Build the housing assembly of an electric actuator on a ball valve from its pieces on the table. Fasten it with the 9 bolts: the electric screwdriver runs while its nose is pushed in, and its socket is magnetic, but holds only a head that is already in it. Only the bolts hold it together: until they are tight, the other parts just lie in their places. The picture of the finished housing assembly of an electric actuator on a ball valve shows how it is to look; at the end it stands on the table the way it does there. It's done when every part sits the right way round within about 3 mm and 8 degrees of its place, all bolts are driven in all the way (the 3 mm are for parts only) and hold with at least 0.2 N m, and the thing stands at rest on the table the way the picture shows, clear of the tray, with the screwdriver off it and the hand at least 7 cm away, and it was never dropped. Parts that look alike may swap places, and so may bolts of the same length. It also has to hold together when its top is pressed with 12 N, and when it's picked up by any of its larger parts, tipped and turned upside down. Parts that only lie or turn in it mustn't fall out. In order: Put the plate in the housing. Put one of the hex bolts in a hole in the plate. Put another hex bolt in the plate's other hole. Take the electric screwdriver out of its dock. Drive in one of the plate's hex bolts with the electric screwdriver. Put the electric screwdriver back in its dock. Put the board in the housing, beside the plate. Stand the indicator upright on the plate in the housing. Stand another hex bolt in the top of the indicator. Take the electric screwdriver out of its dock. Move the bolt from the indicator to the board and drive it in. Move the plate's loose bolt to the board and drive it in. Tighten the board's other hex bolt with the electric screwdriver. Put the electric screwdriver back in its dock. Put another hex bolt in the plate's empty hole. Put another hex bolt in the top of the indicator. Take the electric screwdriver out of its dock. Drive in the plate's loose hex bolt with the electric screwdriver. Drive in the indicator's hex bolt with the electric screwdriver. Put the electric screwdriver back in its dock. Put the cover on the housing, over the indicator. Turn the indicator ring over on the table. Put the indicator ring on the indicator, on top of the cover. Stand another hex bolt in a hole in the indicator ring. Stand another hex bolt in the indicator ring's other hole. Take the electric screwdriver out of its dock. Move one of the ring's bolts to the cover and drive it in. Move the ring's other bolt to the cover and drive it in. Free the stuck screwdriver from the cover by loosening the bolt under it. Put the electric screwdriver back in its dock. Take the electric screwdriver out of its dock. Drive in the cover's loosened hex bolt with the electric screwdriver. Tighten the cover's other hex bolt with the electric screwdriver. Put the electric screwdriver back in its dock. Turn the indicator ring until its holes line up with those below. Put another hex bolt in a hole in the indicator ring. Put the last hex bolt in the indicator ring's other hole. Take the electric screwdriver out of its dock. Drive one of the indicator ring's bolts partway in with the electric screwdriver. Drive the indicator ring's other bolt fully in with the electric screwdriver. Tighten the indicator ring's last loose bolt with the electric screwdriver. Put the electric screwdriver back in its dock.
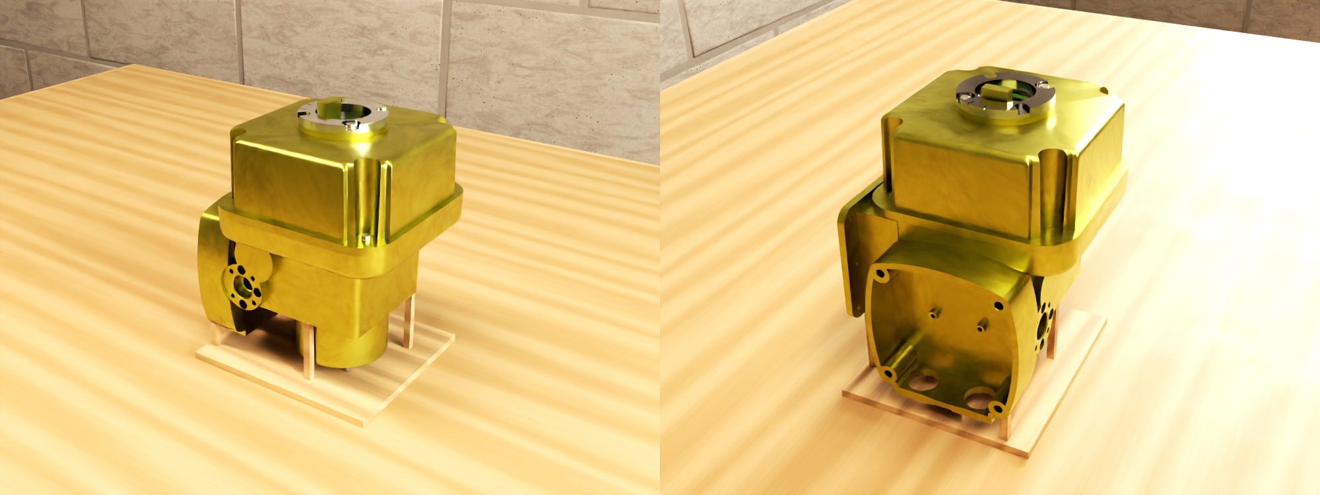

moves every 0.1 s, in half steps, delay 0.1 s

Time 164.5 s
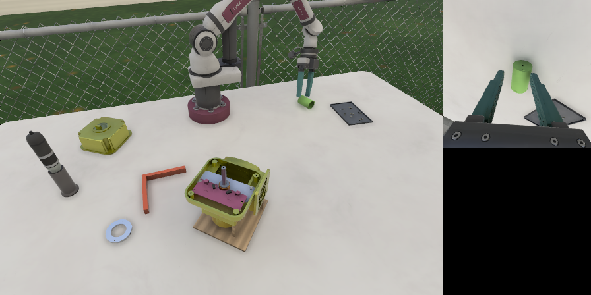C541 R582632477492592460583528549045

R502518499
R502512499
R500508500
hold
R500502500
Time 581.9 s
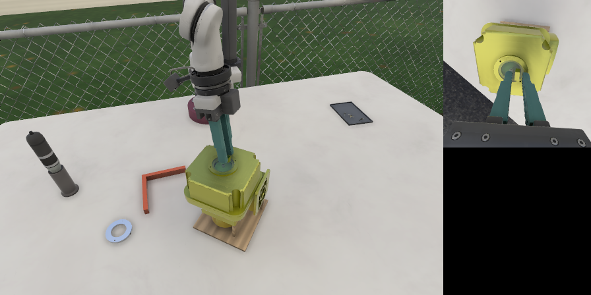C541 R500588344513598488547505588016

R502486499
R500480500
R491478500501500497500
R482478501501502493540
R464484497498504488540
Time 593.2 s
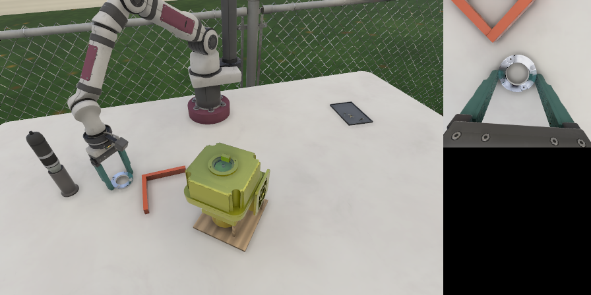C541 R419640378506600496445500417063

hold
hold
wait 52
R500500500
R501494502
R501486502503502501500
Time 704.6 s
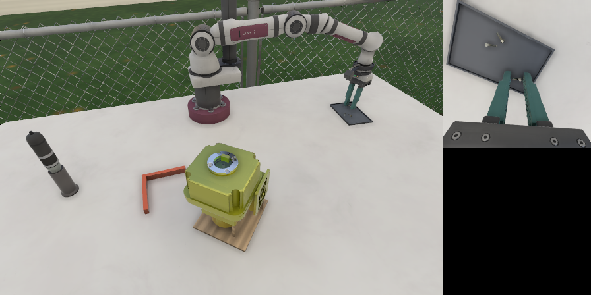C541 R627639468501600501453500588021

R499480494500486500500
R497478486500472500500
R496478480501454502500
R493484474501440502500
R493488470498428501500
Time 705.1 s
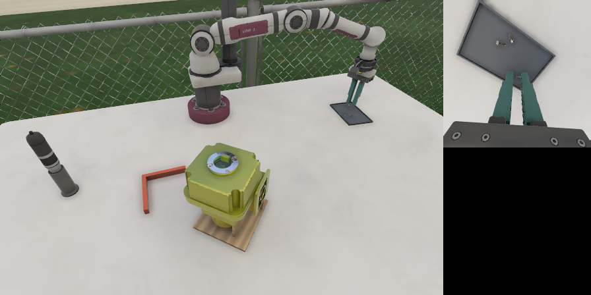C541 R627634465500600501432499573012

R492490468498424501500
R492492468500424500500
R493492465500424500500
R494492467498422501500
R492494468498424501500
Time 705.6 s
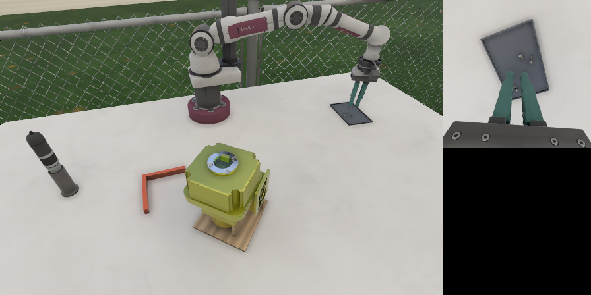C541 R625631456500600501401500514012

R491498471500430500500
R494504476500440500500
R495512482500456500500
R498516488500472500500
R499516494500486500500
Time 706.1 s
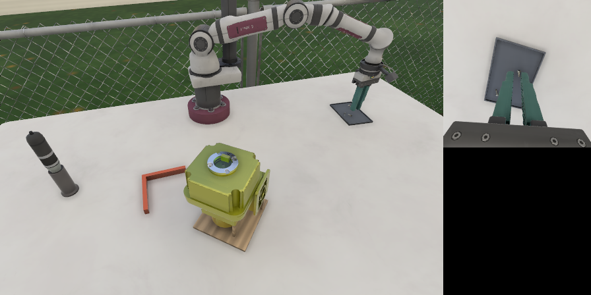C541 R623632450500600501408501462012

R501512497
hold
hold
hold
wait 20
R498504501
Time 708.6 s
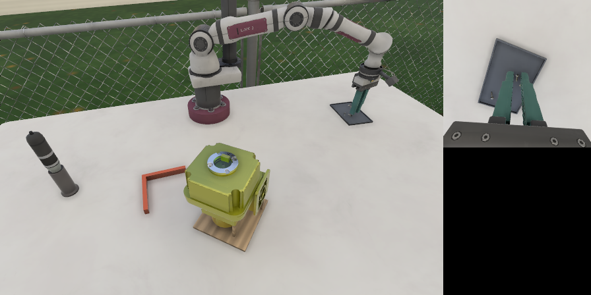C541 R623634449500600501409501458012

R498510501500502500500
R498514501
R498518501500502500500
R500520500500502500500
R500518500500502500500
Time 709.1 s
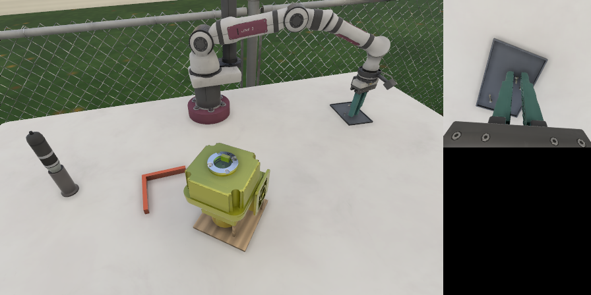C541 R623638449500600501408500460012

R500512500
R500506500
hold
R502504499500500500488
hold
hold
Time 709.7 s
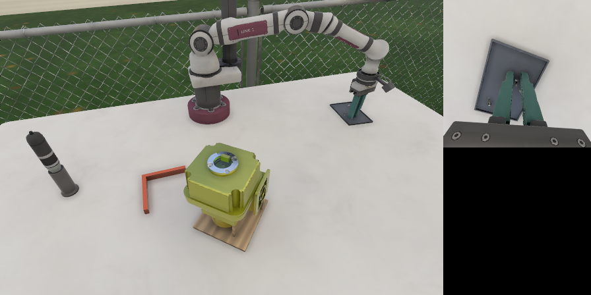C541 R623640449500600501408500460011

hold
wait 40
R500502500
R500496500
R497488499
R489474492496504502500
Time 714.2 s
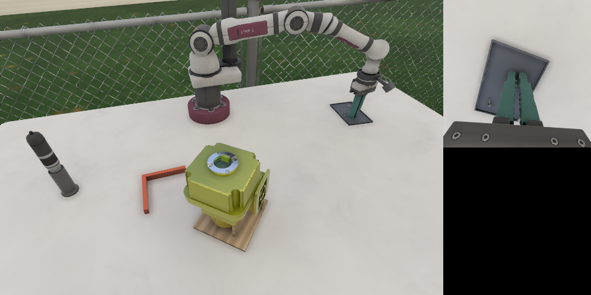C541 R623639449500600501408500460006

R477464483493508504500
R456460469490512507500
R437460455487516509500
R421458447483520511500
R412456443483522514500
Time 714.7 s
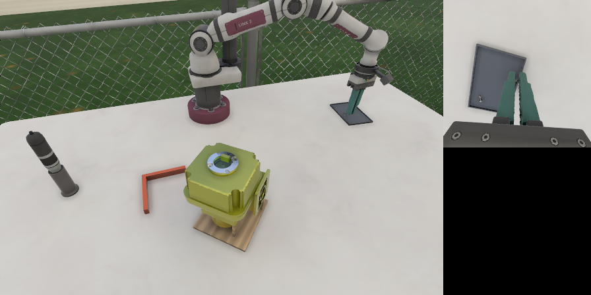C541 R613630441496600493405494470006

R410454442481522515500
R410454442479522516500
R408454443479524516500
R409454440481524515500
R410452442480522513500
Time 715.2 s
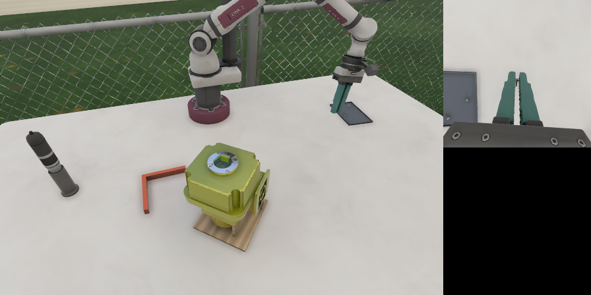C541 R590618427483596479402481492006

R410452444478522514500
R409452445478522514500
R408454443478522514500
R408454443477522512500
R407454441477522512500
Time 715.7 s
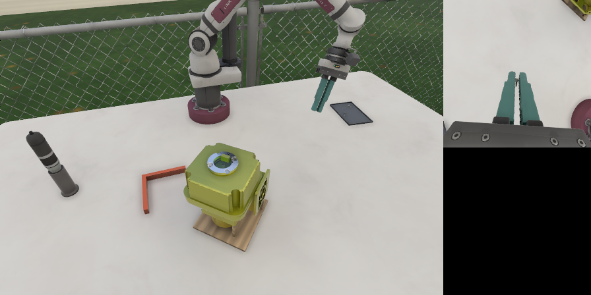C541 R566606412469589467405473515006

R406456440477520512500
R408456439475520513500
R410456439475522513500
R413456440475522513500
R411458437474520514500
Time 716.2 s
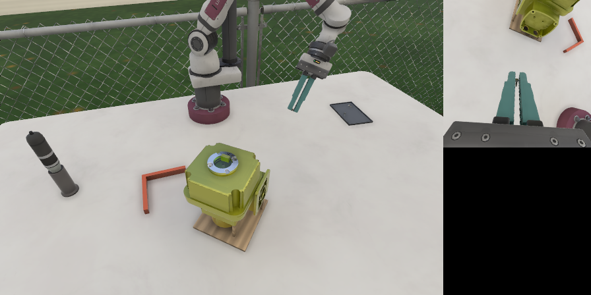C541 R543595396455579458412470538006

R411458432471520513500
R413460431471520513500
R415462430471518513500
R415464428469518514500
R417468427466518514500
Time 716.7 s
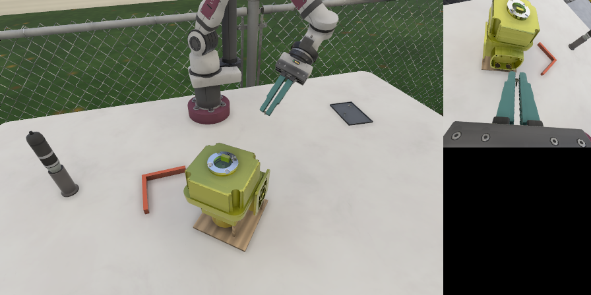C541 R520585378439562450424473559006

R421470422466516514500
R426472417465516515500
R431474410462514514500
R436478407462512514500
R444486410462510514500
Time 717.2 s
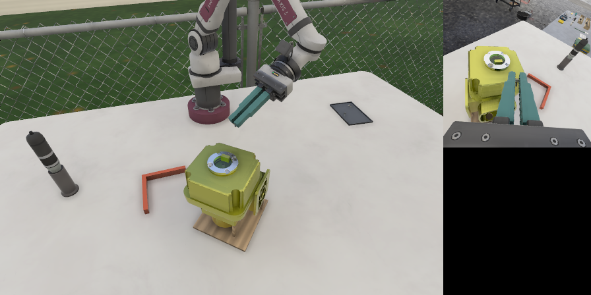C541 R500578357426539446437485576006

R454494416464508513500
R466508432469504510500
R476518452479500507500
R488526474488500504500
R494526489495500503500
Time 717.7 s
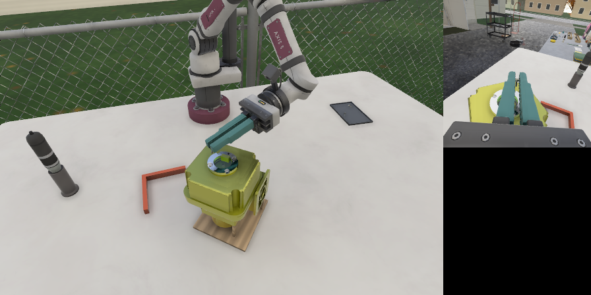C541 R491580340420519443442500582006

R498518496
R499508498
R500504500
hold
R500500500
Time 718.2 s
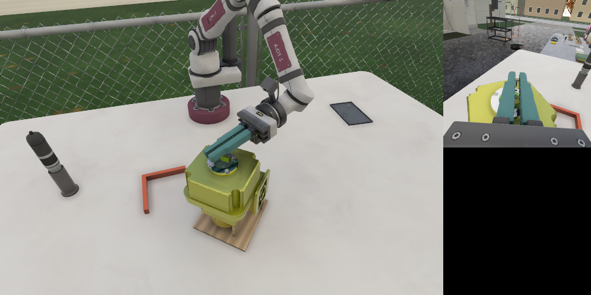C541 R490583339420517443442501582006

hold
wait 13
R500504500
R498508501
R498510501
R498508501
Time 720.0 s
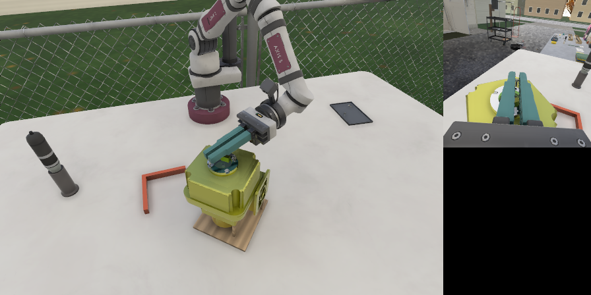C541 R490584339420517443442501582006

R500508500
R500506500
R500504500
R502502499
hold
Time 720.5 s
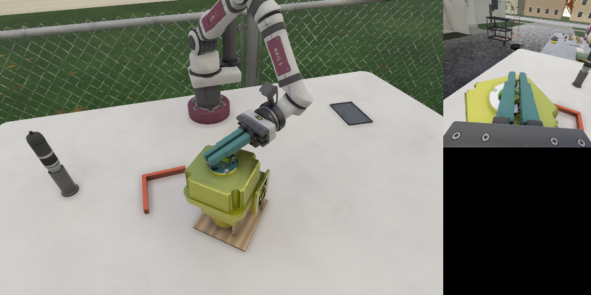C541 R490585339420517443442501582006

R501502502
hold
R499500503
R496502500
R496502497
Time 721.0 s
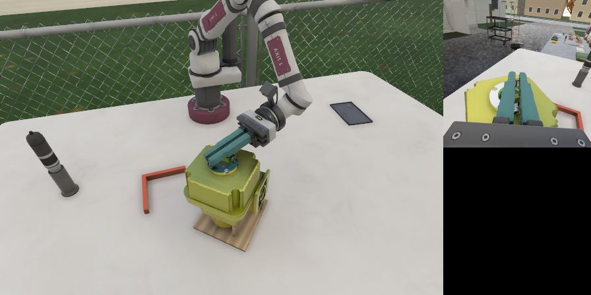C541 R490586339420517443442501582006

hold
R502500499
hold
hold
R501502502
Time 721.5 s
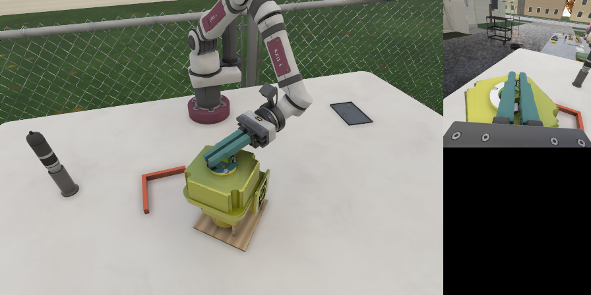C541 R490586339420517443442500582006

hold
R500500500
hold
hold
hold
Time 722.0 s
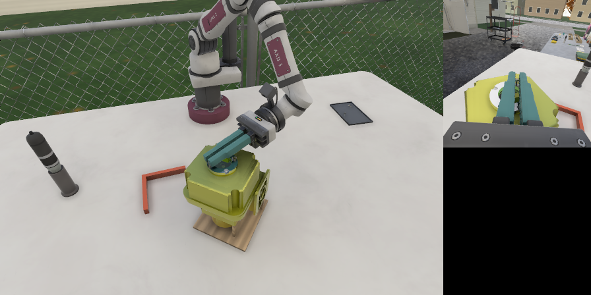C541 R490586339420517443442501582006

hold
hold
hold
hold
hold
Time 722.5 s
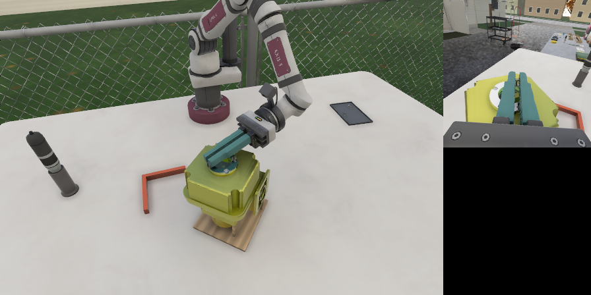C541 R490586339420517443442501582006

hold
R499502498
R499504498
hold
R500502500
R500502500
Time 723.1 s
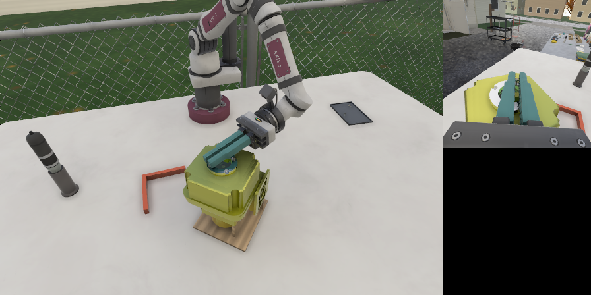C541 R490587339420517443442501582006

R500502500
R500502500
hold
hold
hold
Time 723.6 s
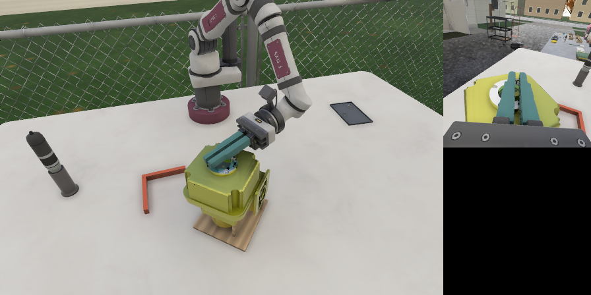C541 R490587339420517443442501582006

hold
R500500500500500500515
R500500500500500500504
hold
hold
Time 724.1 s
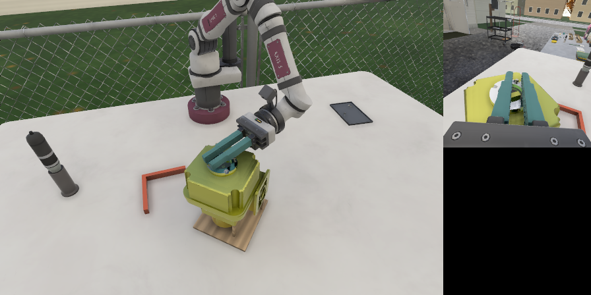C541 R490587339420517443442501582012

hold
hold
hold
hold
hold
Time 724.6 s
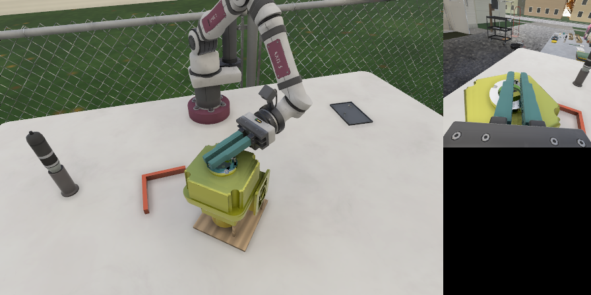C541 R490587339420517443442501582010

hold
hold
hold
hold
hold
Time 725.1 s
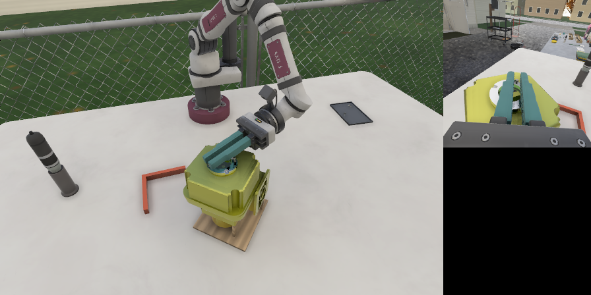C541 R490587339420517443442501582010

hold
hold
hold
hold
hold
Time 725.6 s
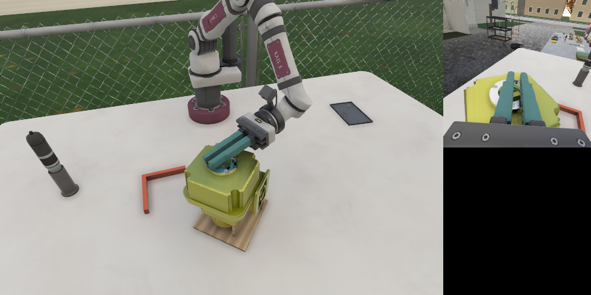C541 R490587339420517443442501582010

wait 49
R500496500
R500492500
R501488502
R502482504499500498540
R494480506494506494540
R482482510488514486540
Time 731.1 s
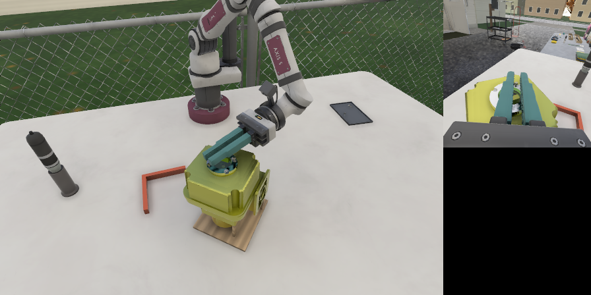C541 R490584339420518443442502582010

R462488514479524477540
R446496518469532469530
R435502519462540464500
R431506519458544461500
R429508520455546463500
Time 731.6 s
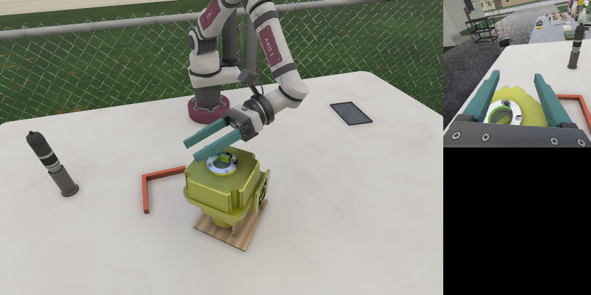C541 R478582343412527460470535589060

R430510522454548466500
R433510523453550468500
R434510522454550470500
R434510520453550473500
R436510521453550476500
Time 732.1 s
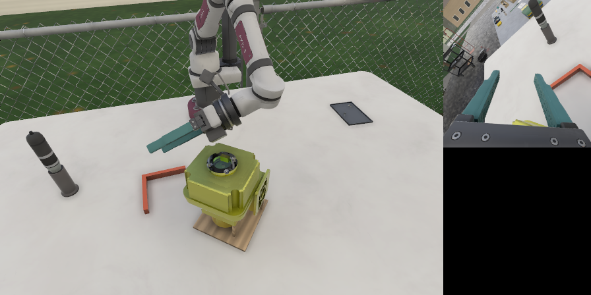C541 R460585349411543485523571567060

R438512520452552478500
R437512518453552480500
R437514518454554482500
R437514518452554483500
R437518518451556485500
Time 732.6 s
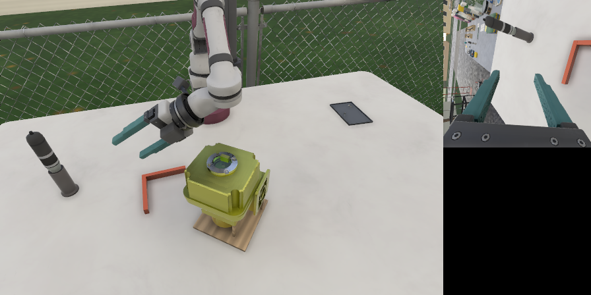C541 R443588353418557506557581512060

R439518517452556487500
R441520516455556488500
R441520516456556490500
R440520514455558493500
R440520514456558494500
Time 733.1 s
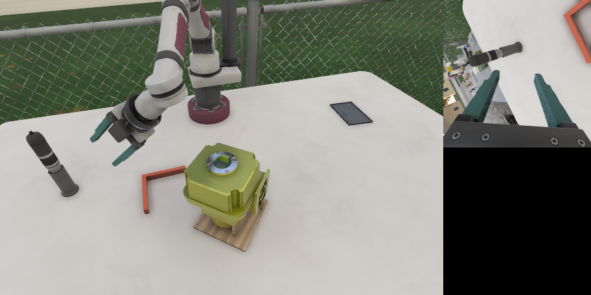C541 R427593358432571518555566449060

R441522516456560494500
R441522516456560494500
R442522515457560496500
R442524515460560497500
R441526514460560497500
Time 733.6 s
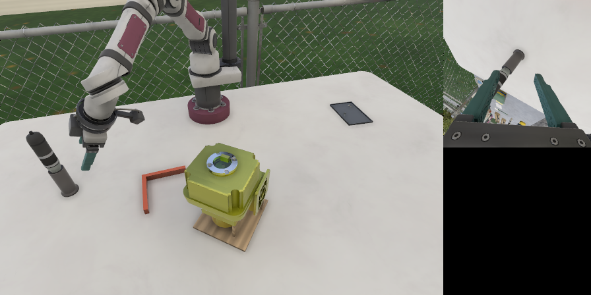C541 R411599362447582522516535408060

R442528511461562499500
R442526511463558499500
R443524513468552499500
R449520511477538499500
R457516512484526500500
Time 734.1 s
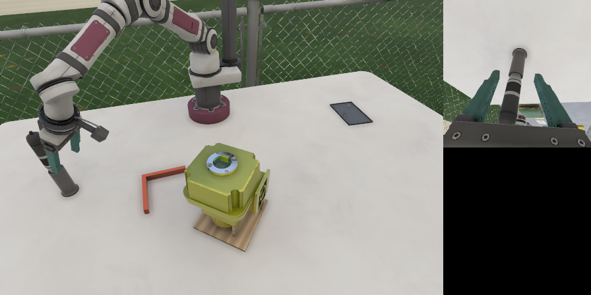C541 R396606365460590519466505406060

R469510510491514500500
R481506508
R491502505
hold
hold
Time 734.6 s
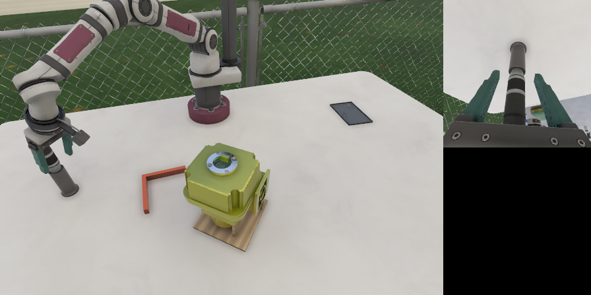C541 R390608367462591518458500409060

hold
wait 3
R496502502
R491506505
R485508506
R480508509
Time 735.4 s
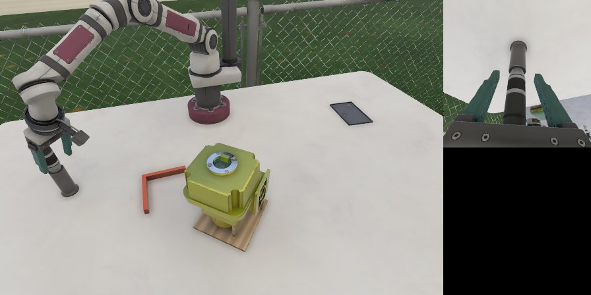C541 R389609368462591518458500409060

R474508512
R473508513
R476506511
R480504509
R485502506
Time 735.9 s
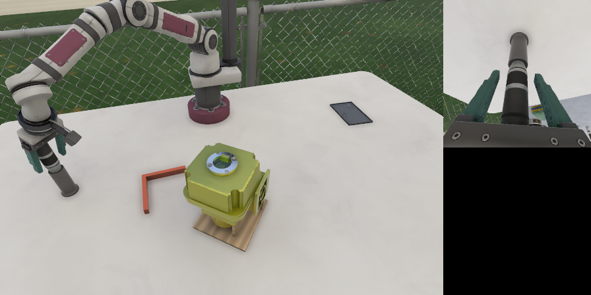C541 R382611370462591518458500409060

R491500505
R495500503
hold
hold
R500500500500500500460
R500500500500500500460
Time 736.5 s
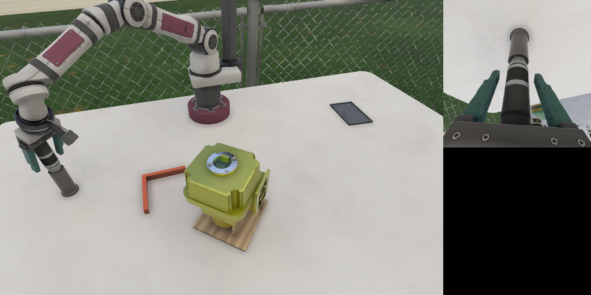C541 R381611371462591518458500409060

R500500500500500500460
R500500500500500500460
R500500500500500500464
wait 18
R500496500
R500490500
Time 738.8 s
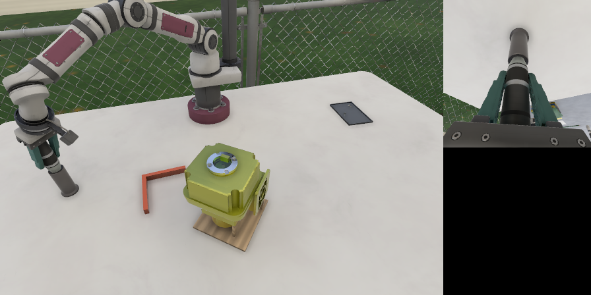C541 R381611371462591517458500409036

R500478500
R502464499
R502456499
R501450497
R500448500
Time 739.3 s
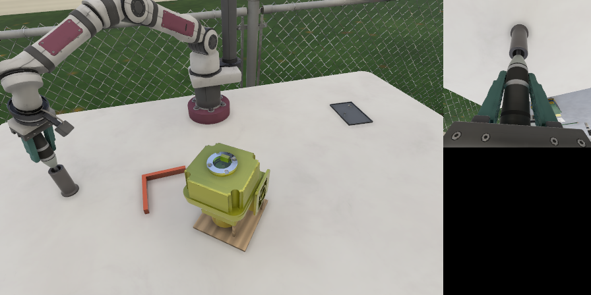C541 R381602371462591517458500409036

R501446502
R503448501
R504448498
R513450495500496500500
R529454491500492500500
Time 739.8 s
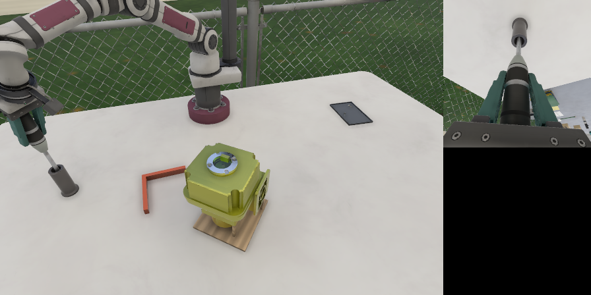C541 R383589371462591517459500409036

R552458483500486500500
R573462474500482500500
R589466470502478499500
R596466471502478499500
R600466471502476499500
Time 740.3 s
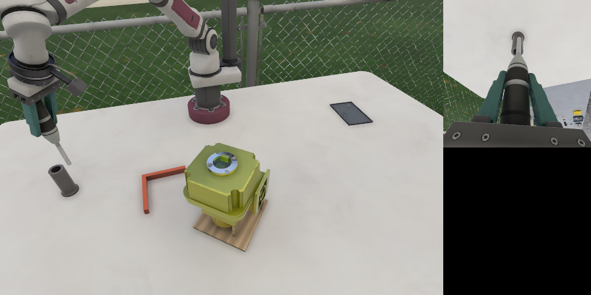C541 R401579364459590510475500403036

R601468473500476500500
R602470474502476499500
R602472474501476497500
R605470475501476497500
R603470476500476500500
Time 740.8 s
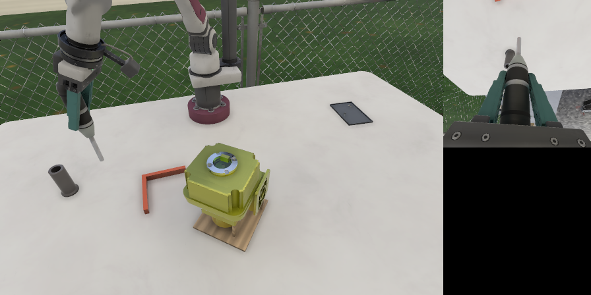C541 R428571358457590502497500400036

R605470475500476500500
R604468478501476497500
R603468476501476497500
R602470474499476498500
R602470474499476498500
